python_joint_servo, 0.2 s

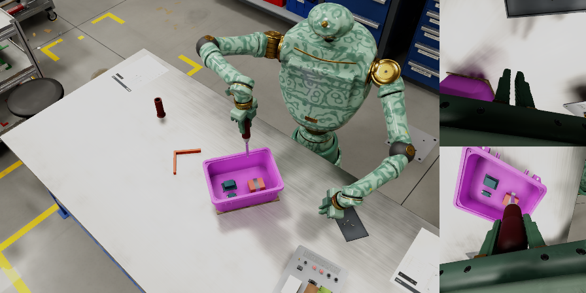R joints 120 40 -100 101 144 -108 15, 475 -174 346, 0 5 -100, -99 17 1, 35. L joints 57 34 -51 74 111 -102 -8, 537 192 85, -8 -43 -90, 91 34 -24, 9. Torso joints 323. Base. Camera 1448 302 1521, -55 -34 -76, -47 88 -6
right.servo_j([2.098, 0.700, -1.738, 1.768, 2.515, -1.888, 0.257])
right.gripper.move(0.035)
left.servo_j([0.989, 0.587, -0.885, 1.288, 1.936, -1.773, -0.140])
left.gripper.move(0.009)
torso.move(0.323)
base.move(0.000, 0.000, 0.000)

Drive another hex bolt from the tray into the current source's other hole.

right.servo_j([2.110, 0.718, -1.815, 1.724, 2.476, -1.852, 0.445])
right.gripper.move(0.022)
left.servo_j([1.008, 0.590, -0.879, 1.283, 1.926, -1.861, -0.427])
left.gripper.move(0.010)
